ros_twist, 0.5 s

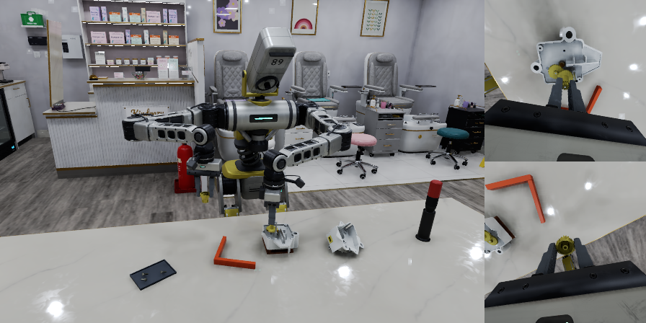R 345 -265 172, 0 0 -100, -31 -95 0, 34. L 454 -54 109, 0 0 -100, 93 -38 0, 13. Base. Camera 1327 -342 645, -92 19 -34, 20 98 1

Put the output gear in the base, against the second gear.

right_twist: {linear: {x: 0.000, y: 0.000, z: 0.000}, angular: {x: 0.00, y: 0.00, z: 0.00}}
right_gripper: {position: 0.024}
left_twist: {linear: {x: 0.000, y: 0.000, z: -0.001}, angular: {x: 0.00, y: 0.00, z: 0.66}}
left_gripper: {position: 0.003}
cmd_vel: {linear: {x: 0.000, y: 0.000}, angular: {z: 0.000}}
